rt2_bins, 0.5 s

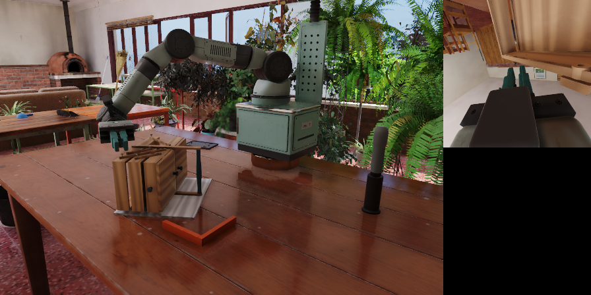R 629 -75 947, 39 90 -18, -92 39 -1, 12. Camera 1039 683 1165, -70 -66 -27, -69 73 -1

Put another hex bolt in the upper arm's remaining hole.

0 87 80 140 105 139 127 222
